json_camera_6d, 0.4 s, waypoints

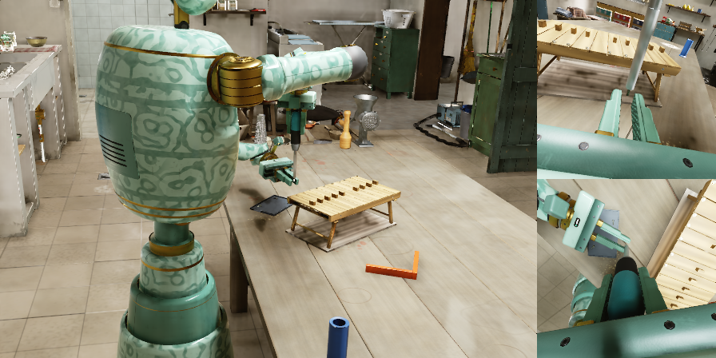R 86 -153 1829, -2 94 34, 97 10 -23, 31. L 77 7 1896, 53 45 -72, -84 16 -51, 15. Base. Camera 1507, 2 -94 -34
{"right": {"position": [0.086, -0.153, 1.829], "rotation": [0.249, -0.327, 0.912, 0.968, 0.100, -0.228], "gripper": 0.031}, "left": {"position": [0.077, 0.007, 1.896], "rotation": [0.117, -0.878, -0.463, -0.843, 0.159, -0.514], "gripper": 0.015}, "base": [0.000, 0.000, 0.000]}

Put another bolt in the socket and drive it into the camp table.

{"right": {"position": [0.086, -0.165, 1.826], "rotation": [0.248, -0.328, 0.912, 0.969, 0.100, -0.228], "gripper": 0.000}, "left": {"position": [0.077, 0.007, 1.896], "rotation": [0.117, -0.878, -0.463, -0.843, 0.159, -0.514], "gripper": 0.015}, "base": [0.000, 0.000, 0.000]}
